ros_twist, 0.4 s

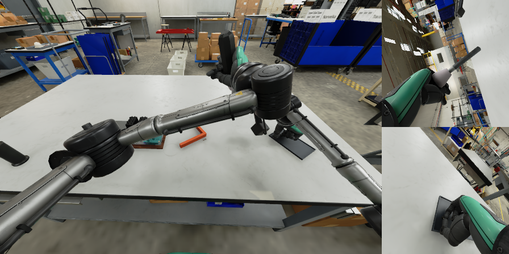R 594 -383 -2, -1 2 -100, 29 -96 -3, 0, tips 17 38 106, 19 52 107, 7 44 68, -10 41 60, -22 40 55. L 584 -51 285, 66 69 -29, -74 64 -18, 0, tips 15 -62 116, 21 -47 118, 3 -28 113, -9 -36 73, -23 -36 70. Base. Head 2 29. Camera 200 2 433, 73 2 -69, 3 -100 -1

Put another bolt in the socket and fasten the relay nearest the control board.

right_twist: {linear: {x: -0.002, y: -0.001, z: 0.018}, angular: {x: 0.00, y: 0.00, z: 0.00}}
right_gripper: {position: 0.000}
right_thumb: {thumb_x: 0.000, thumb_y: 0.000, thumb_z: 0.000}
right_index: {index_x: 0.000, index_y: 0.000, index_z: 0.000}
right_middle: {middle_x: 0.000, middle_y: 0.000, middle_z: 0.000}
right_ring: {ring_x: 0.000, ring_y: 0.000, ring_z: 0.003}
right_little: {little_x: 0.002, little_y: 0.000, little_z: 0.003}
left_twist: {linear: {x: 0.000, y: 0.000, z: 0.000}, angular: {x: 0.00, y: 0.00, z: 0.00}}
left_gripper: {position: 0.001}
left_thumb: {thumb_x: 0.000, thumb_y: 0.000, thumb_z: 0.000}
left_index: {index_x: 0.000, index_y: 0.000, index_z: 0.000}
left_middle: {middle_x: 0.000, middle_y: 0.000, middle_z: 0.000}
left_ring: {ring_x: 0.000, ring_y: 0.000, ring_z: 0.000}
left_little: {little_x: 0.000, little_y: 0.000, little_z: 0.000}
cmd_vel: {linear: {x: 0.000, y: 0.000}, angular: {z: 0.000}}
head: {pan: 0.00, tilt: 0.00}
